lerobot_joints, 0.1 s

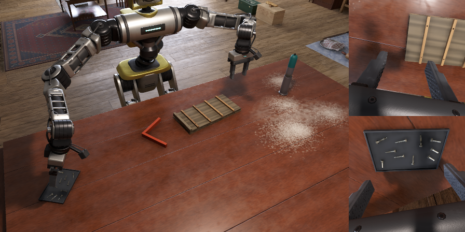R joints 65 54 -61 56 55 -96 -70, 487 -542 87, -13 -31 -94, 93 -37 0, 110. L joints 54 71 -44 121 86 -105 44, 359 320 182, 0 0 -100, 0 -100 0, 60. Torso joints 375. Base. Camera 1241 -427 880, -69 32 -65, 43 90 -1
{"right_j1.pos": 64.7, "right_j2.pos": 53.8, "right_j3.pos": -61.1, "right_j4.pos": 56.5, "right_j5.pos": 54.8, "right_j6.pos": -95.7, "right_j7.pos": -69.9, "right_grip.pos": 100, "left_j1.pos": 53.7, "left_j2.pos": 71.2, "left_j3.pos": -43.8, "left_j4.pos": 120.6, "left_j5.pos": 85.9, "left_j6.pos": -105.5, "left_j7.pos": 44.3, "left_grip.pos": 55, "t1.pos": 375.5, "forward.pos": 0.0, "left.pos": 0.0, "turn_left.pos": 0.0}

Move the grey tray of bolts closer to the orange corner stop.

{"right_j1.pos": 64.3, "right_j2.pos": 53.7, "right_j3.pos": -60.1, "right_j4.pos": 55.6, "right_j5.pos": 55.1, "right_j6.pos": -95.5, "right_j7.pos": -66.6, "right_grip.pos": 100, "left_j1.pos": 53.7, "left_j2.pos": 71.2, "left_j3.pos": -43.8, "left_j4.pos": 120.6, "left_j5.pos": 85.9, "left_j6.pos": -105.5, "left_j7.pos": 44.3, "left_grip.pos": 55, "t1.pos": 375.5, "forward.pos": -0.2, "left.pos": 0.0, "turn_left.pos": 0.0}
